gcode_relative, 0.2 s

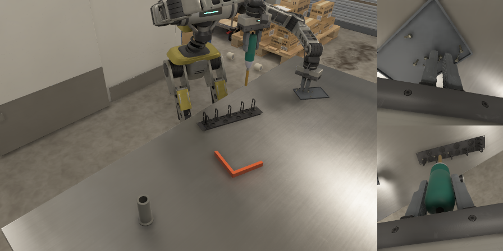R 498 -29 1106, 0 0 -100, 0 -100 0, 36. L 421 381 778, 0 0 -100, -92 -39 0, 10. Base. Camera 1400 -678 1590, -72 32 -62, 40 92 0

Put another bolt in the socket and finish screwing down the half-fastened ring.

T1 G91 G1 X0.0 Y0.0 Z0.0 A0.0 B0.0 C0.0 S26.1
T2 G91 G1 X0.4 Y-0.1 Z-1.7
